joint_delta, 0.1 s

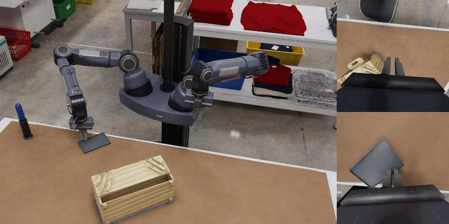R joints 48 65 60 106 -85 71 -155, 451 -236 31, 0 0 -100, 44 -90 0, 7. L joints 85 37 112 106 129 -100 -135, 344 332 313, 0 -1 -100, -26 97 -1, 11. Torso joints 507. Base. Camera 1377 706 1186, -71 -35 -62, -46 89 2

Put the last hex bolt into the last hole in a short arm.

R484495507492515512478501 L499500499500500500500500 B500500500
